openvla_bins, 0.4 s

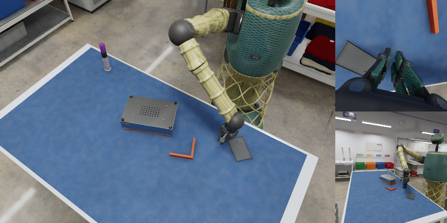R 309 154 1473, -6 47 88, -59 -73 35, 12. Base. Camera 2132, -1 -59 -81

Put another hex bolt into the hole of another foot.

188 149 130 109 93 60 28 128 128 128
